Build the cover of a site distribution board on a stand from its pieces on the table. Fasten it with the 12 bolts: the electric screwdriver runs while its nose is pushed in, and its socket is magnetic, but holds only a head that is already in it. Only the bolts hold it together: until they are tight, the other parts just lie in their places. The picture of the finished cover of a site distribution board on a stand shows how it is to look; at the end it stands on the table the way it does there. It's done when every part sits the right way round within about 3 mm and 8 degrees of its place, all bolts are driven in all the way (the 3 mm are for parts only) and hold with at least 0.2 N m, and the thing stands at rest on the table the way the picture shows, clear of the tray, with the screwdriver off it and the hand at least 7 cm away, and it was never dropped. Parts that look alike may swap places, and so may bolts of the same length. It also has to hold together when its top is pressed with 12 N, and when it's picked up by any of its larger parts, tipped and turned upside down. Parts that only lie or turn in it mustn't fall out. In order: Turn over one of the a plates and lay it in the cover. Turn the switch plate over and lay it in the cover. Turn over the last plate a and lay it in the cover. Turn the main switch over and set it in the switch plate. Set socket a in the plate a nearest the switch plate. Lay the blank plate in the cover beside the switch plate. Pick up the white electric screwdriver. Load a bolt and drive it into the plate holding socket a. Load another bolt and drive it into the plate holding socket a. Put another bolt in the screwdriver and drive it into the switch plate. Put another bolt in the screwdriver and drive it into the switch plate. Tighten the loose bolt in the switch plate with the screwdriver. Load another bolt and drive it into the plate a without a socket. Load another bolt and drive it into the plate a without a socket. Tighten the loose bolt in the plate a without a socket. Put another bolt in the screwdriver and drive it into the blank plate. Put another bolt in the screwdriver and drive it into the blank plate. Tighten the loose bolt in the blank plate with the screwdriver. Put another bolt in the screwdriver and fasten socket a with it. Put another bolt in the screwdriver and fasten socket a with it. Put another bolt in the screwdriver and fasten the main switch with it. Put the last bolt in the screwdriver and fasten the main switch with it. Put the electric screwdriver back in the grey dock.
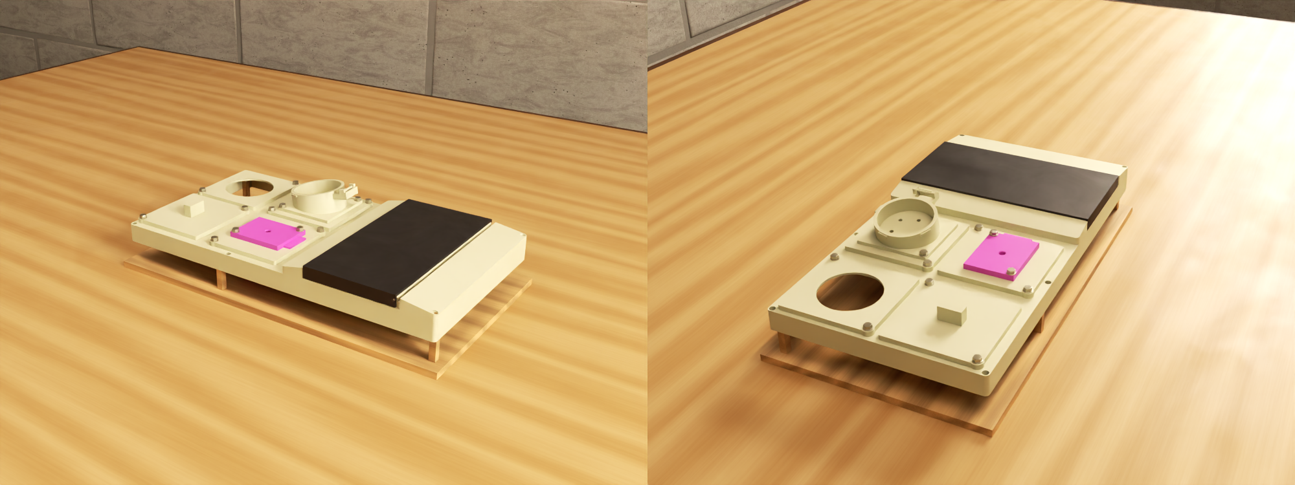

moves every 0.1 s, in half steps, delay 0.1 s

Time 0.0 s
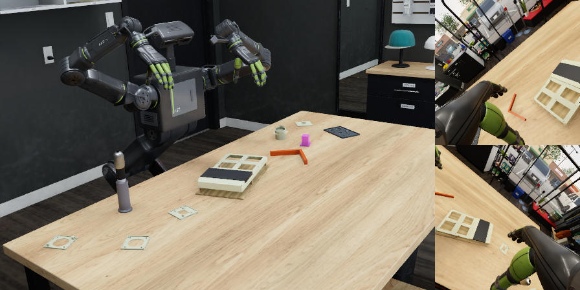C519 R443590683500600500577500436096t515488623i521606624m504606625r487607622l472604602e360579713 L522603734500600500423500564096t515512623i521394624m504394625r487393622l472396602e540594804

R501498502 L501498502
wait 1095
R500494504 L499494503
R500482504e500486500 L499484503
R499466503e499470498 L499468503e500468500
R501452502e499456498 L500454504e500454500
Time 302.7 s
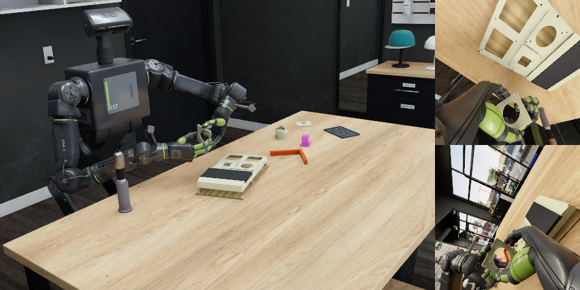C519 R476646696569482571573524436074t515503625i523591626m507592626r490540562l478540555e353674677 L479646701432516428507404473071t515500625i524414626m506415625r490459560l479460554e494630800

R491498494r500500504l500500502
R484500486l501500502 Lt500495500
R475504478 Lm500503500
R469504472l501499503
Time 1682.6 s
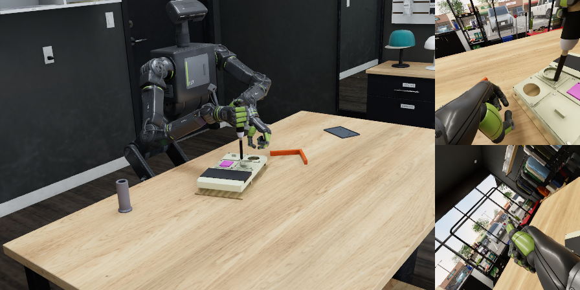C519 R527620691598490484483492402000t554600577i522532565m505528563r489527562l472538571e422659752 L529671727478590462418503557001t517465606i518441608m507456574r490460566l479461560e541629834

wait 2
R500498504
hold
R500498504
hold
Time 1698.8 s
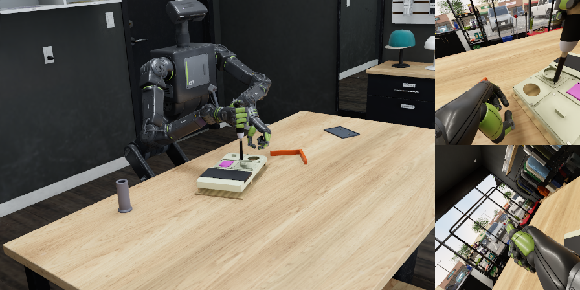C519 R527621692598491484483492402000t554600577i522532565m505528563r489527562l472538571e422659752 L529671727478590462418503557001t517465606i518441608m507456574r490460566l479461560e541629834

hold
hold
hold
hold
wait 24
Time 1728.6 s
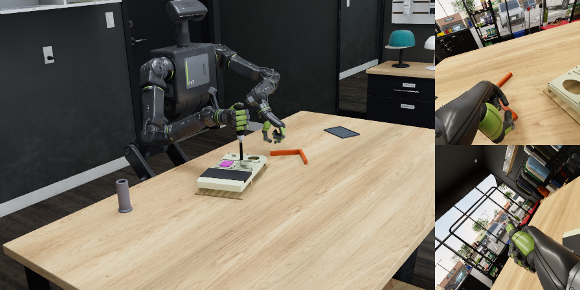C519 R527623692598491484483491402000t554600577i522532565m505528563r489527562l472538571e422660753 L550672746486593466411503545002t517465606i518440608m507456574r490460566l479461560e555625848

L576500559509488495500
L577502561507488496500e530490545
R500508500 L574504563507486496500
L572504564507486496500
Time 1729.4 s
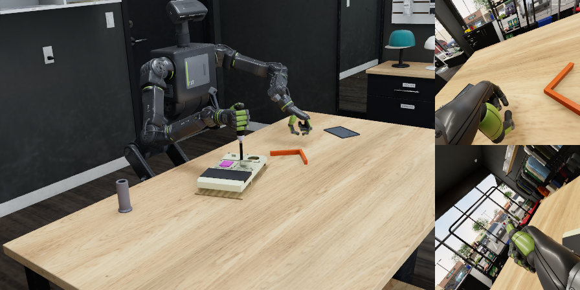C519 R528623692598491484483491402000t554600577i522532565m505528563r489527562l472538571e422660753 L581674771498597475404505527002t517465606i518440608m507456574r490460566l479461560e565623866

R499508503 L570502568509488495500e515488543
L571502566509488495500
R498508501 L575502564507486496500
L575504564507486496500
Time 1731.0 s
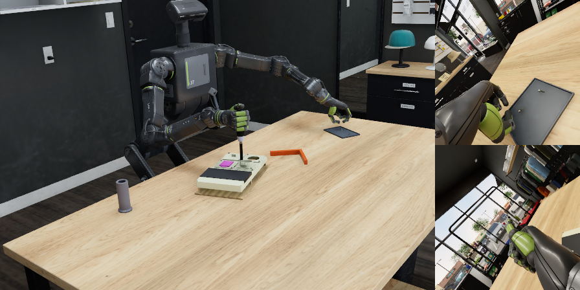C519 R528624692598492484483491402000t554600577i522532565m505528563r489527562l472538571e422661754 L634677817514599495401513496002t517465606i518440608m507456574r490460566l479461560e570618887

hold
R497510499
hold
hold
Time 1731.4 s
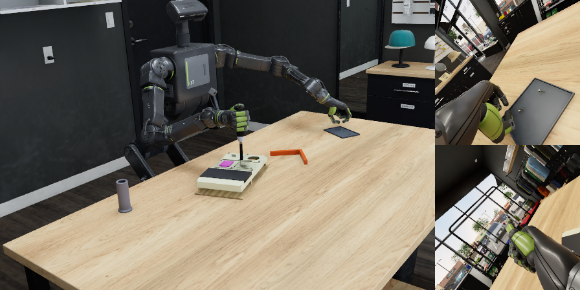C519 R528624692598491484484491402000t554600577i522531565m505528562r489527561l473537570e422661754 L634677817514599495401514496002t517465606i518440608m507456574r490460566l479461560e570618887

Rl500500498
hold
hold
hold
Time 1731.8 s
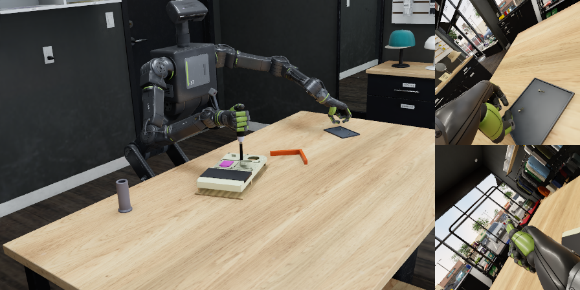C519 R528624692598492484484491402000t554600577i522532565m505528563r489527562l473538571e422661754 L634677817514599495401514496002t517465606i518440608m507456574r490460566l479461560e570618887

hold
hold
hold
hold
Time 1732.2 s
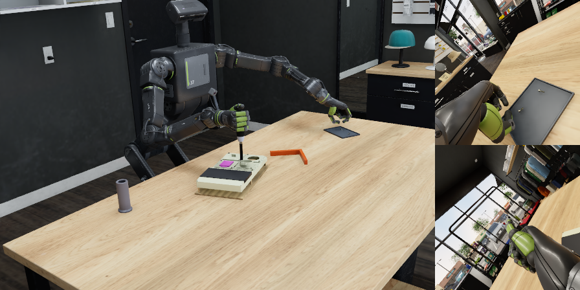C519 R528624692598492484483491402000t554600577i522532565m505528563r489527562l473538571e422661754 L634677817514599495401514496002t517465606i518440608m507456574r490460566l479461560e570618887

hold
hold
hold
hold
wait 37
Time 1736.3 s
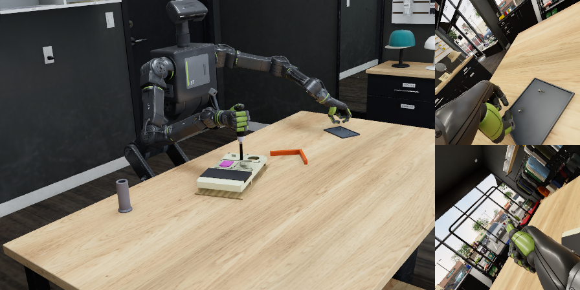C519 R528624692598492484483491402000t554600577i522532565m505528563r489527562l473538571e422661754 L634677817514599495401514496002t517465606i518440608m507456574r490460566l479461560e570618887

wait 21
R497506499
R499504498 L498502497
R500500500 L499506491
R498498501 L497514483
R494496499 L496520479
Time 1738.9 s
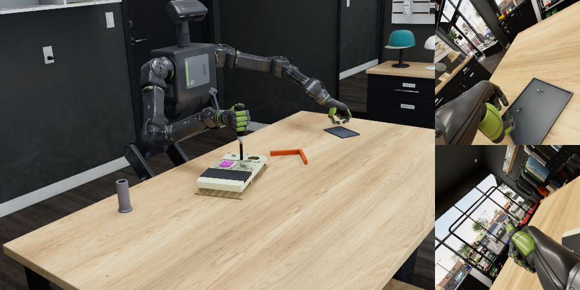C519 R528624692598492484483491402000t554600577i522532565m505528563r489527562l473537571e422660754 L634678816514599495401514496002t517465606i518440608m507456574r490460566l479461560e569619885

R489498493506500494500e497500502 L497520480
R481496484510500489500 L497516488
R474494476515500486500 L498514497
R467494469520500483500e489498497 L498512501
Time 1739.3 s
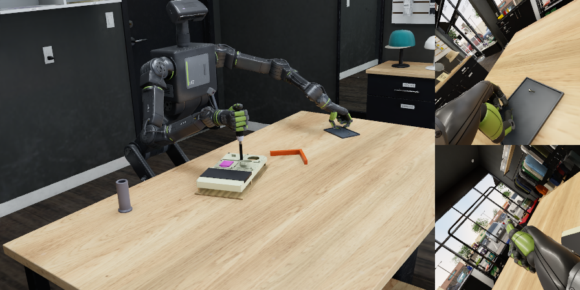C519 R525623689598487484483497401000t554600577i522532565m505528563r489527562l473537571e421660754 L634683812514599495401513496002t517465606i518440608m507456574r490460566l479461560e568621881

R465498465521500480500e489500497 L498506501
R465502465521500480500 L497502499
R467506469520500483500 L498502501
R472506473519500486500e501506509 Lt500497501i500505500
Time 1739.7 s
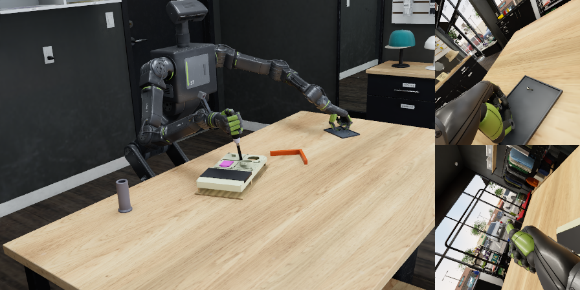C519 R519623683596477481484513402000t554600577i522532565m505528563r489527562l473537571e419660754 L634684812514599495401514496001t517464606i518440608m507456574r490460566l479461560e568622881

R481504481513500490500
R489500490507500493500 Li501506500
R492494495 Lt501498500i501505499
R494488499
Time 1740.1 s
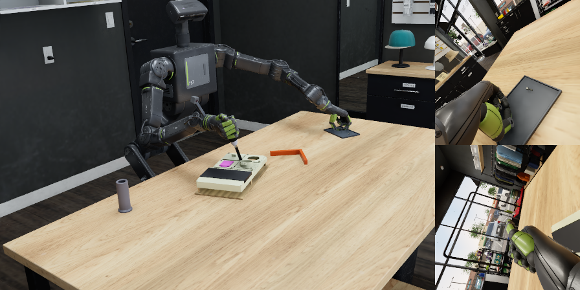C519 R514624677593470478486525404000t554600577i522532565m505528563r489527562l473537571e419661755 L634684812514599495401514496000t517461606i519446608m507456574r490460566l479461560e568622881

R493482497 Lt500498501
R495478496e493486485 Lt500501500i500502499
R499478498 Lt500500499i500503498m500500497r500500497l500500498
R501478502 Lt500499499i500504498
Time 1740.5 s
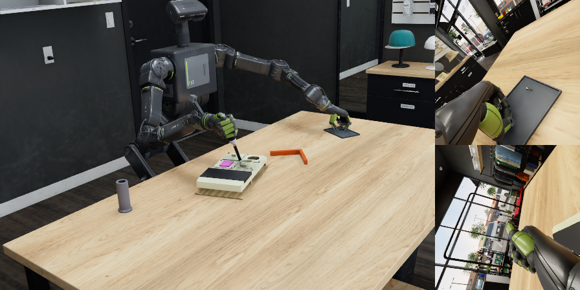C519 R513621676593470478486525404000t554600577i522532565m505528563r489527562l473537570e418659753 L634684812514599495401514496000t517461606i519448608m507456574r490460566l479461560e568621881

R499476503 Lm500500497r500500497l501500497
R499472503 Li500503499m500500497r500500497
R500474504e499488487 Lm500500497l500499498
R500480504 Lm500500497r500499498
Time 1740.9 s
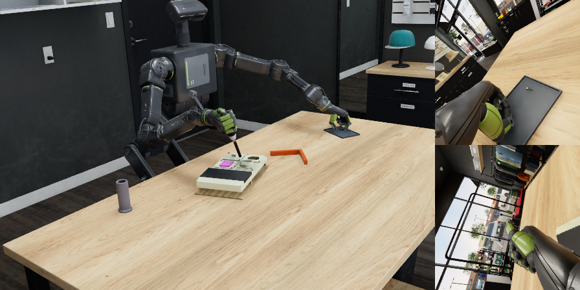C519 R514616676593470478486525404000t554600577i522532565m505528563r489527562l473537570e418657751 L634684812514599495401514496000t517461606i519448608m507456570r490460562l479461556e568622881

R499490503 L498498501l500499499
L498494501r500499499l500499499
L500488500
L501482502
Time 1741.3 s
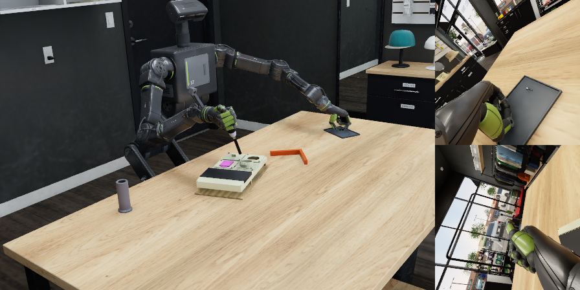C519 R514615676593470478486525404000t554600577i522532565m505528563r489527562l473537570e418657750 L634684812514599495401513496000t517461606i519449608m507456567r490459560l479460555e568621881

L499478503t501497499
L499478503
L499480503
L499484503
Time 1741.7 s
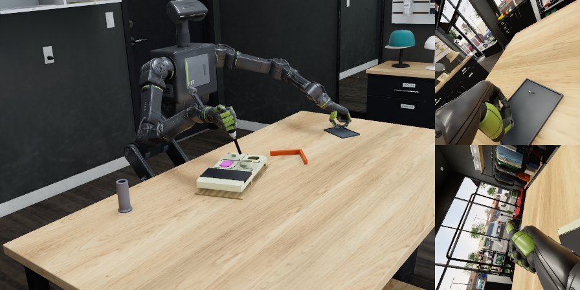C519 R514615676593470478486525404000t554600577i522532565m505528563r489527562l473537570e418657750 L634680812514599495401514496000t517461606i519449608m507456567r490459560l479459555e569620882

hold
hold
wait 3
Li500502499
hold
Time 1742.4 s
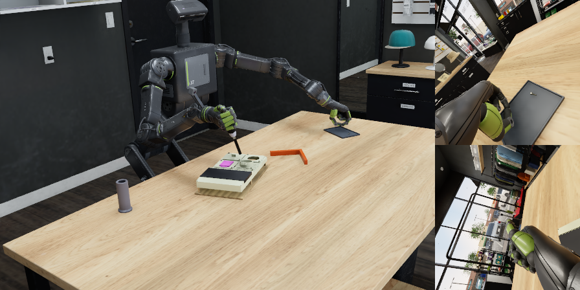C519 R514615676593470478486525404000t554600577i522532565m505528563r489527562l473537570e418657750 L634678812514599495401514496000t517461606i519449608m507456567r490459560l479459555e569619882

hold
hold
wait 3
R505496504503500501500 L496496500500504500500
R515494505504498500500 L490496499500508500500t500497498
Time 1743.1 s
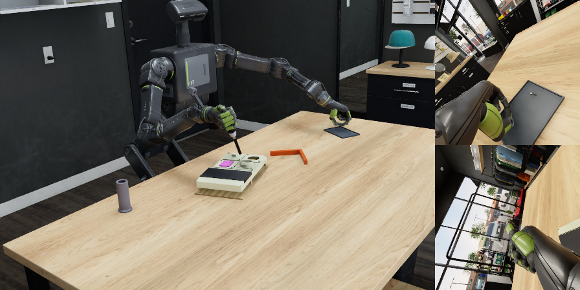C519 R514615676593470478486525404000t554600577i522532565m505528563r489527562l473537570e418657750 L634678812514599495401514496000t518461606i519449608m507456567r490459560l479459555e569619882

R530490507511494498500 L485496498501522502500
R547486508518490498500 L474496495503538501500e505490535
R567486513523486500500e535466469 L461498491503556501500t500498498
R581488518528482499500 L451500485503572501500
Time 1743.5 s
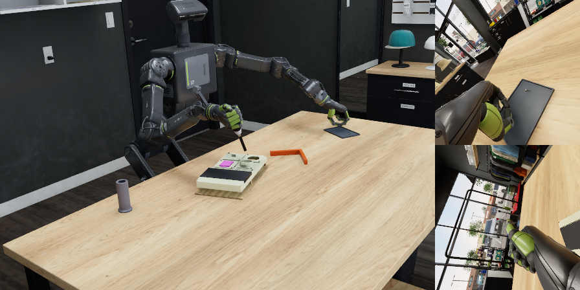C519 R522614678594471481492535407000t554600577i522532565m505528563r489527562l473537570e425653746 L629678810512599494403513519000t517461606i519449608m507456567r490459560l479459555e570617890

R587488519528482499500 L447502483501578502500t500497498
R590486520528480499500 L446504481502580503500
R579484517526482500500 L449502482504576502500e502480515
R559486513521488499500 L452498483501568502500
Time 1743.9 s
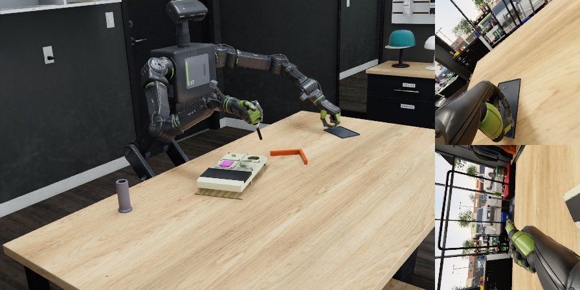C519 R542611682595473489505553415000t554600577i522532565m505528563r489527562l473537570e438645742 L618680807506599491429510569000t517461606i519449608m507456567r490459560l479459555e570615897

R544488511516490499500 L456498485501564502500
R531490509512492500500 L456498485501564502500
R520492506508494502500e516482492 L455498483501564502500
R512494504 L452500483503566501500
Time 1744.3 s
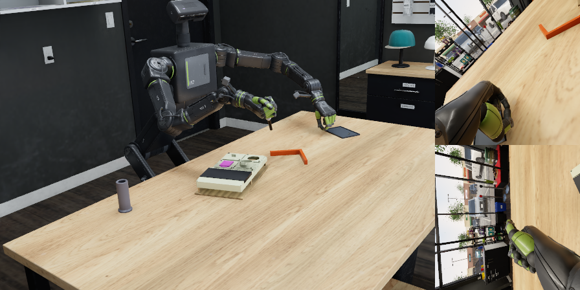C519 R551610684596473492511562422000t554600577i522532565m505528563r489527562l473537570e444641741 L608680803500600491469508595000t517461606i519449608m507456567r490459560l479459555e570616896

R503494501503500501500 L448500480503572501500
L445498480503578501500e496518439
L442498482504580502500
L444496481503580501500
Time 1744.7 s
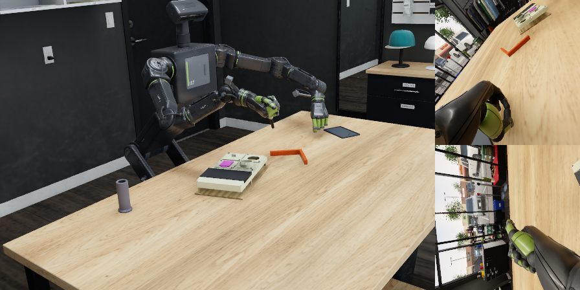C519 R552609684596473492512563423000t554600577i522532565m505528563r489527562l473537570e445641741 L599680799496600494516506598000t517461606i519449608m507456567r490459560l479459555e569620888

L446502484503576501500
L451504485503566501500
L462506488503550501500
L474510492503534501500
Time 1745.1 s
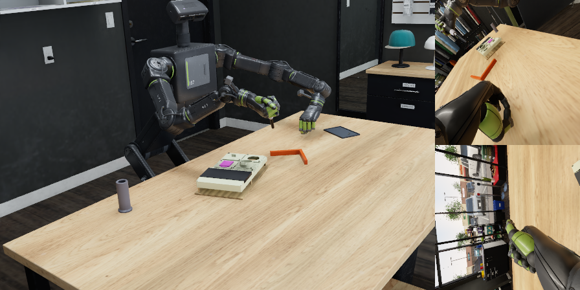C519 R552609684596473492512563423000t554600577i522532565m505528563r489527562l473537570e445641741 L586681795493600499569505572000t517461606i519449608m507456567r490459560l479459555e565621868

L487512498501516502500
L495510503500506500500
L499508506
L500504504
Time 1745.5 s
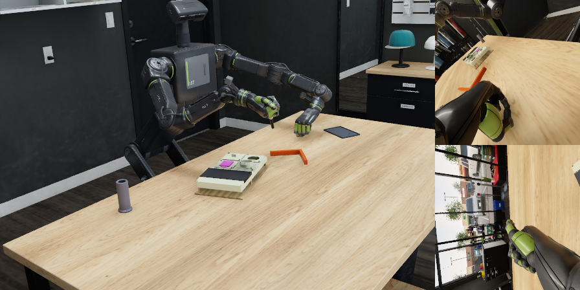C519 R552609684596473492512563423000t554600577i522532565m505528563r489527562l473537570e445641741 L584684794492600501577506563000t517461606i519449608m507456567r490459560l479459555e564622863

hold
hold
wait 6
Lt500498499
Lt500499500i500501500
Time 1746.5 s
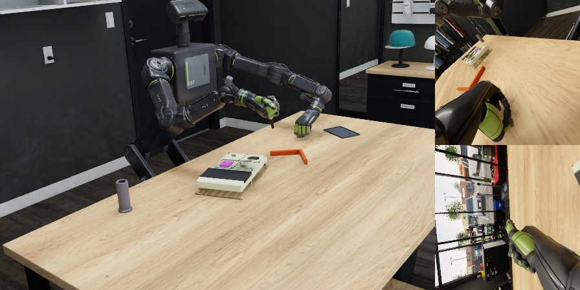C519 R552609684596473492512563423000t554600577i522532565m505528563r489527562l473537570e445641741 L585684794492600501577505563000t517461606i519449608m507456567r490459560l479459555e564622863

Lt500501500i500499500
Lt500503500i500497500
Lt500506500i499494500
Lt500503500i499493500m500500502r500500502l500500501
